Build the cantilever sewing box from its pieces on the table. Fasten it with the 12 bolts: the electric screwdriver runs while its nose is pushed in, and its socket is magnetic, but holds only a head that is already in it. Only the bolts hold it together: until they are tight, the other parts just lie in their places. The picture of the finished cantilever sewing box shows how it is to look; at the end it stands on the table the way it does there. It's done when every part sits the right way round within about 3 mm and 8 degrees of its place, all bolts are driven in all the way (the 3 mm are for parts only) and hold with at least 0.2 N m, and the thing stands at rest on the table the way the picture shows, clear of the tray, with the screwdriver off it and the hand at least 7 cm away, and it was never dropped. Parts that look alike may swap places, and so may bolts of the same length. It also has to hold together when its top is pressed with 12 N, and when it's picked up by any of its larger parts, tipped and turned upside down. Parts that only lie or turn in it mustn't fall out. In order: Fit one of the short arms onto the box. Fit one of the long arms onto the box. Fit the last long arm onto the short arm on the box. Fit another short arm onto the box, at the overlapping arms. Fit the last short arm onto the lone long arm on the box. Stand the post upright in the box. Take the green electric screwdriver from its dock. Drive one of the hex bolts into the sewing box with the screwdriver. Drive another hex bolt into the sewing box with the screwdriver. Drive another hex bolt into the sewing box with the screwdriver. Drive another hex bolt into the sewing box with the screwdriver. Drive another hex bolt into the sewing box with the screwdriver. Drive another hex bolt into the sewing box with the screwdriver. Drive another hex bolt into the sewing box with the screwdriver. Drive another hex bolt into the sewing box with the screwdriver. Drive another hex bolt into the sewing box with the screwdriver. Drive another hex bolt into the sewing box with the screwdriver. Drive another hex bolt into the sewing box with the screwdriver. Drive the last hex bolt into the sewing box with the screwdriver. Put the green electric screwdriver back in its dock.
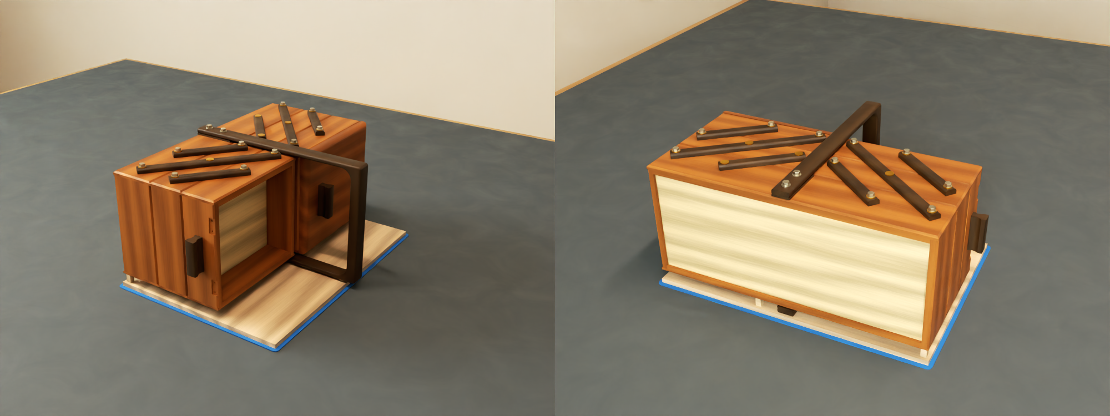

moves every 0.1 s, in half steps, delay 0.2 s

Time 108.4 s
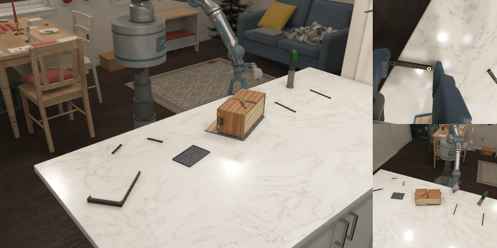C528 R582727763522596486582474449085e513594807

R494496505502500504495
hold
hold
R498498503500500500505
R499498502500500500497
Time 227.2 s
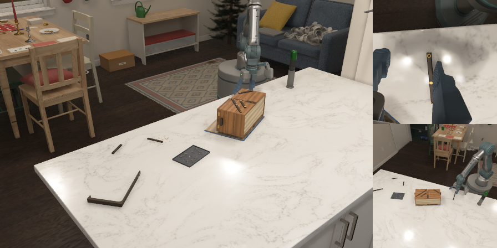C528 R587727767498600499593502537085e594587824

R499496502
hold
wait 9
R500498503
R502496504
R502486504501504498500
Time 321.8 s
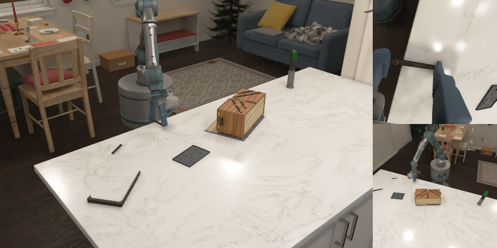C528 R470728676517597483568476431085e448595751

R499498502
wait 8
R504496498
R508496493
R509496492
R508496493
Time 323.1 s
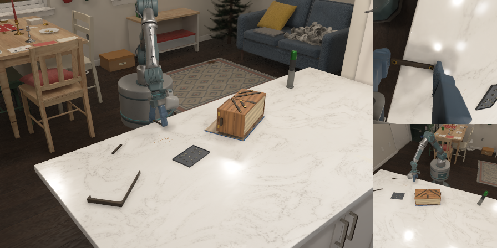C528 R471727675517597483568476431085e449596751

R509494494
R509494494
R503496500502500501500
R496498505503500502500
R492498507503500502500
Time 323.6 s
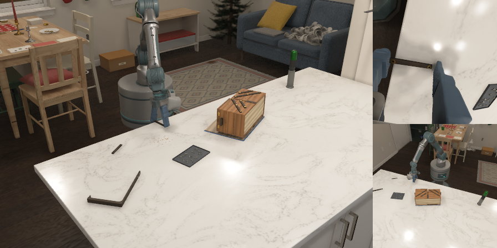C528 R473727673517597483568476431085e450596750

R494496508503500502503
R495496506500500503503
R498496503499500502495
R499498502
R499498502500500500496
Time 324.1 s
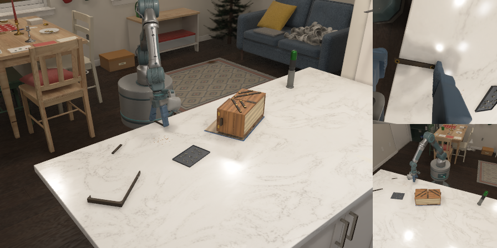C528 R471727674515598485569479431080e450596750

hold
R500498503500500500495
hold
hold
hold
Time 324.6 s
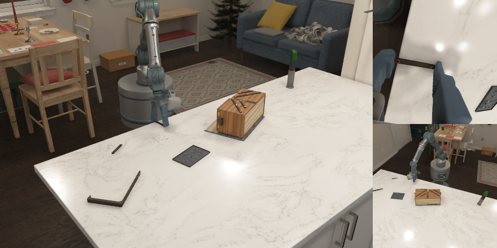C528 R472727674514598485569479431078e450596750

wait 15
R499496502
R500482503
R503462502
R512438504500496500500
R525424503500492500500
R545422506500484500500
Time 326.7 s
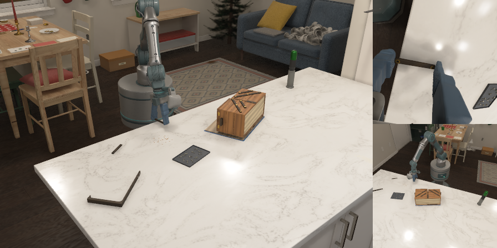C528 R473721674515598485569479431078e450594753

R563426509502478501500
R575432510502474501500
R581440512501472498500
R585448515501472498500
R588454515501472498500
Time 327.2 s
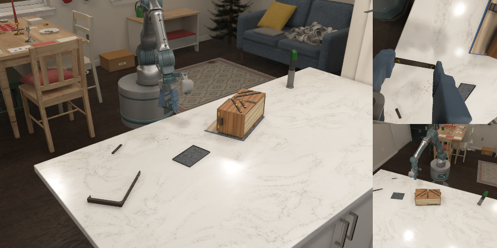C528 R488703676516598488581480445078e454590761

R591460515502472501500
R592464513500470500500
R594466514500470500500
R593466516501472498500
R591470517501472498500
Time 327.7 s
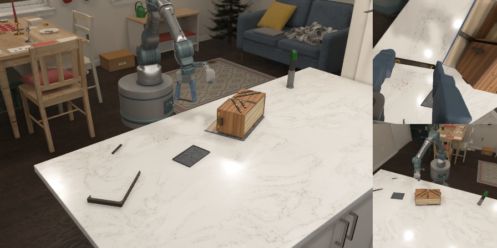C528 R511694679517598493593482467078e462591762

R588474515501472498500
R589478513500470500500
R591480512500470500500
R591480515500470500500
R591480515500472500500
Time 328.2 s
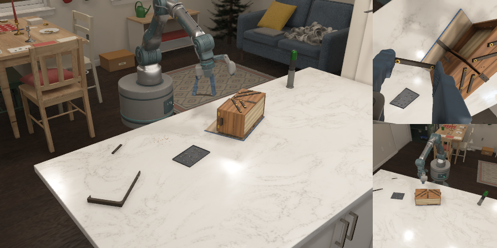C528 R535688682517598498598483492078e473596759

R591480515500472500500
R591482512500472500500
R591484512500472500500
R589486513500472500500
R590488516500472500500
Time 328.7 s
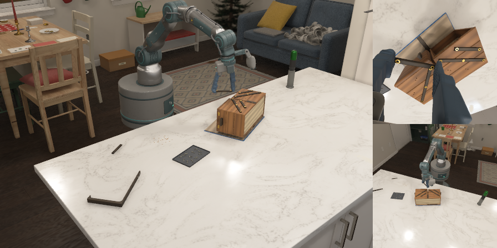C528 R558684685516599503597484516078e486606755

R589490518500474500500
R585500515500480497500
R576510511500486497500
R552522506
R532530504500498500500
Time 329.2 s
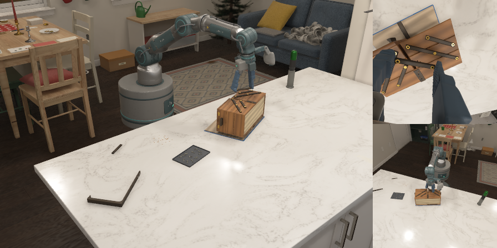C528 R580683688515599506592484535078e501623751

R513522502
hold
hold
hold
hold
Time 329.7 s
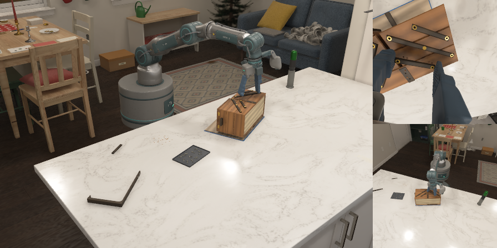C528 R584688689515599506592484536078e505629749

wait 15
R498502503
R500508503
R500514503500498500500
R502516504
R500514503
R499510504
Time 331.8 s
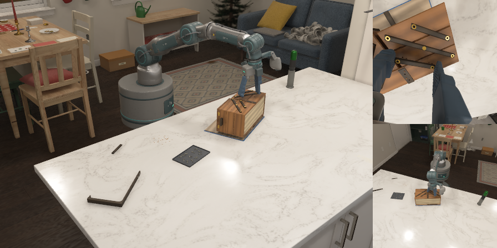C528 R585690688514599506592484537078e505630749

R498504503
hold
hold
hold
hold
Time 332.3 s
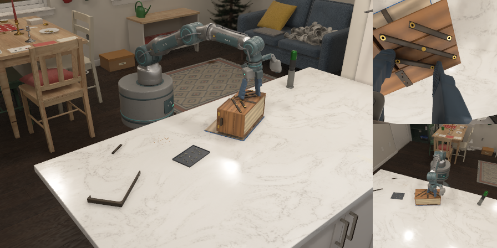C528 R585693688514599506592484537078e505630749

hold
R498498503
R498500503
R498502503
hold
R498502503
hold
hold
hold
hold
R498502503
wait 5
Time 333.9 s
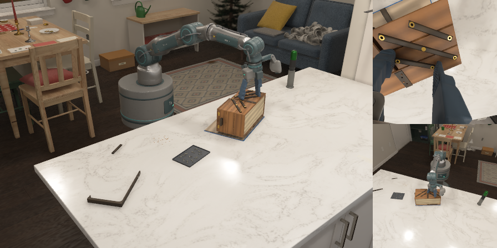C528 R585693688514599506592484537078e505630749

hold
R498500503
hold
R498502503
hold
hold
hold
hold
hold
hold
hold
hold
hold
hold
R498500503
hold
R498502503
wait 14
R498502503500500500514
R498502503500500500507
hold
hold
hold
R498498503
R498496503
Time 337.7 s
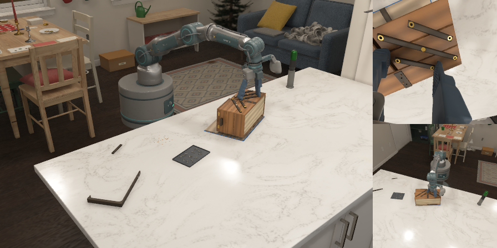C528 R585694688515599506592484537085e505630749

R499492504
R499488504
R499470504
R498450503
R498452503
R498474503
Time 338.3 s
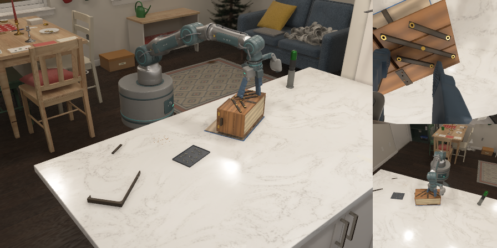C528 R585689689514599506592484537085e506630749

hold
hold
hold
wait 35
B505497500
B517490500
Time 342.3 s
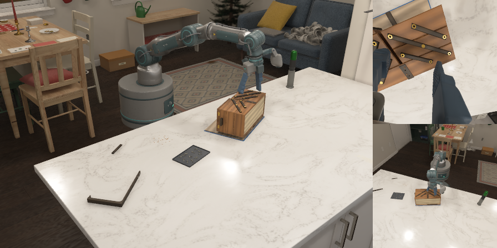C528 R585686688514599506592484537085e506631749

B532482500
B542476499
B545474499
B540477499
B529483500
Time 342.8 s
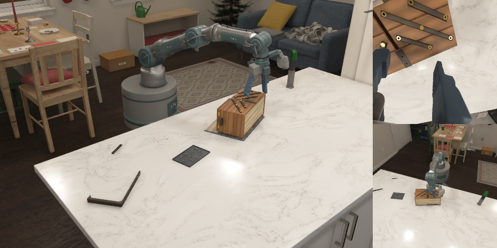C528 R595686677514599506592484537085e517632735

B514492500
hold
hold
hold
hold
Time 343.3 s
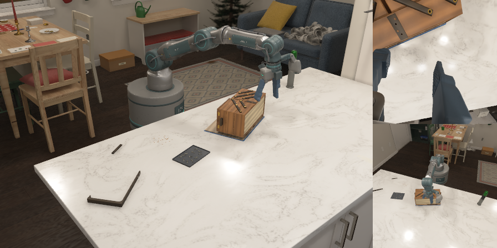C528 R602685668515599506592484537085e522631728

hold
hold
hold
hold
hold
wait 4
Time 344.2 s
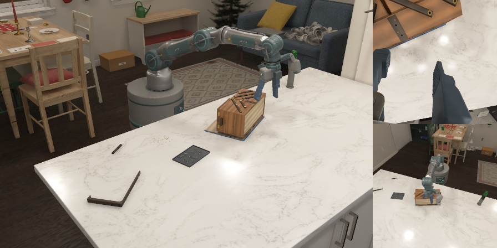C528 R602686668514599506592484537085e522631728

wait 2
R496494505
R491484513
R482474524499500502500
R470476540496500505500
R459490552497500508500
R451504563496502509500
R447512565496502509500
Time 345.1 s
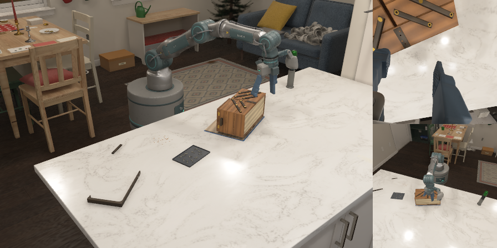C528 R597682674512599505592487537085e517618735

R450516565496500509500
R457522555497500508500
R473530537498500506500
R486530519
R494520508
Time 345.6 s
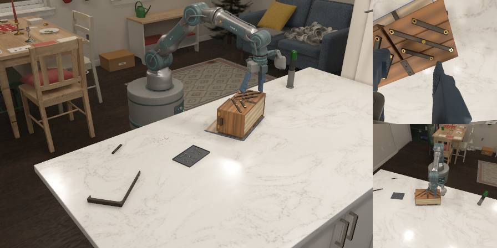C528 R586688688505600501593494537085e510603746

hold
hold
hold
hold
hold
hold
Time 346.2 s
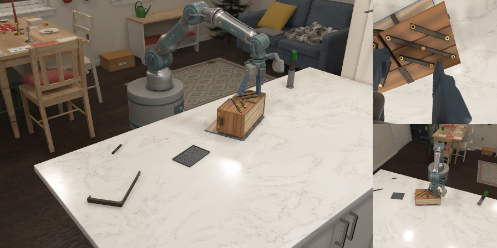C528 R585691689505600502593495537085e510603746

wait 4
R502500501
R502504501
R503508500
R502508501
hold
R499500502
hold
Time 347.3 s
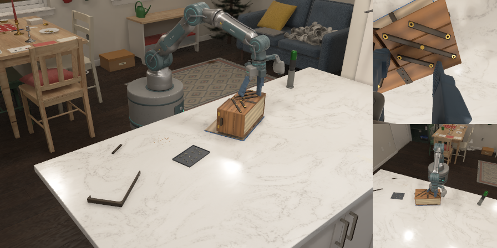C528 R586693688505600502593495537085e511604745

R497498500
hold
R497496500
R497496500
R496496502
R496498502
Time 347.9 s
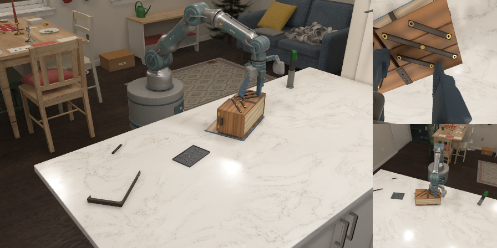C528 R586693688505600502593495537085e511604745

R496498502
hold
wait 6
R500496503
R502492504
R502480504
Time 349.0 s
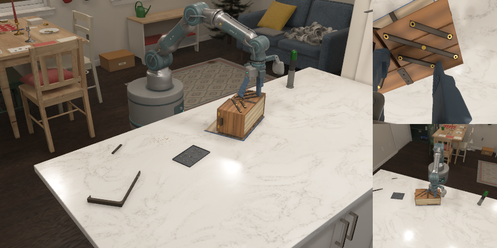C528 R585693688505600502593495537085e510604745

R500470503
R500464503
R500468503
hold
R499492502
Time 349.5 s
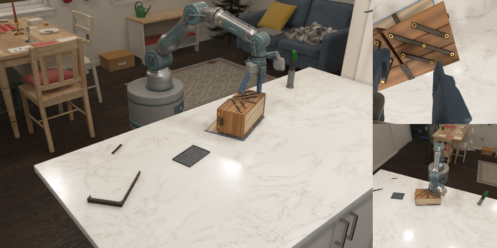C528 R586687688505600502593495537085e510603746

hold
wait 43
R498498503501500498500
R498502503502500497500
R496504502502500494500
R498506503503500492500
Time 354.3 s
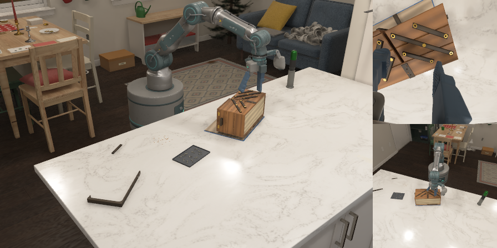C528 R586687688505600502593494537085e509603746

R496506502503500492500
R498508503503500492500
R498506503503500492500
R498506503503500492500
R499506502
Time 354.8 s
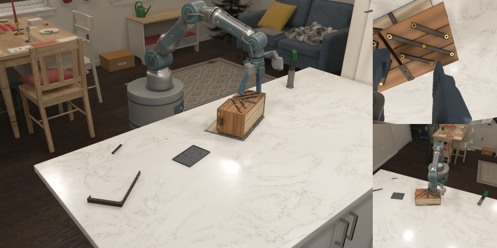C528 R585689688511599505592488536085e507602745

R498506503500500497500
R498506503
R498506503
R499506502
R499506502
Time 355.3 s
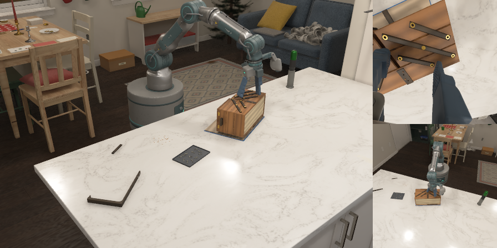C528 R585691688515599506592484536085e506601745

R499504502
R499504502
R500504503
R499498502
hold
